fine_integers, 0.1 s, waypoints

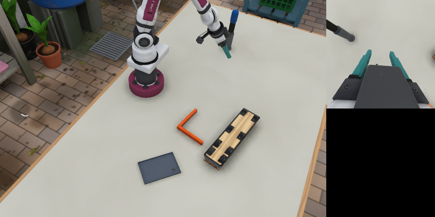R 293 247 916, 32 39 -86, 62 -78 -12, 55. Camera 539 -804 1764, -31 55 -78, 87 49 1
29285,24737,91612,-26483,-8801,-6358,5480

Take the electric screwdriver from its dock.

27797,28593,91978,-24851,-11248,-6655,5480
